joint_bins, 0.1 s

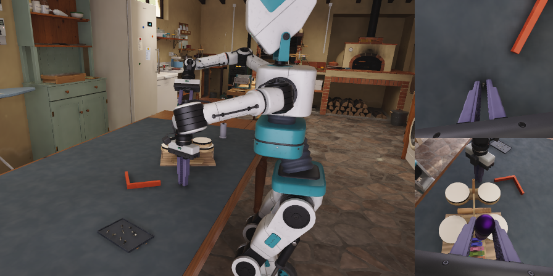R joints 116 38 -123 79 -29 68 100, 509 -118 1003, -13 59 -79, 98 21 0, 35. L joints 79 46 -101 113 75 -76 -42, 395 186 776, 0 0 -100, 93 -36 0, 13. Torso joints 335. Base. Camera -5 1240 1311, 27 -92 -29, -96 -29 4

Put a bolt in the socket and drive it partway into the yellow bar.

128 128 128 128 128 128 128 50 129 126 128 130 128 127 125 38 128 128 128 128
